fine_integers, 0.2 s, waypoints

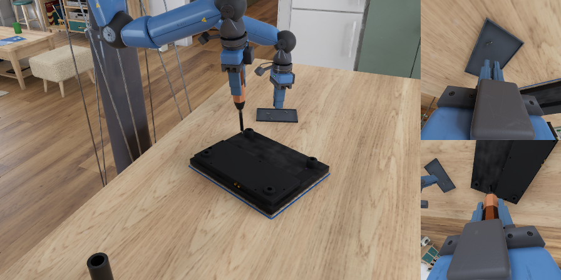R 443 -66 239, -1 18 -98, 27 -95 -18, 31. L 419 252 49, 0 -7 -100, 71 -70 5, 9. Base. Camera 923 -855 638, -51 69 -52, 82 58 -4
44341,-6553,23936,-29337,-3973,-217,3141,41882,25186,4860,28352,11903,-492,917,0,0,0

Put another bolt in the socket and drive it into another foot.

41407,-10338,23242,-30346,-3503,-100,0,40137,25390,4224,29386,10815,24,958,3,-2,-1
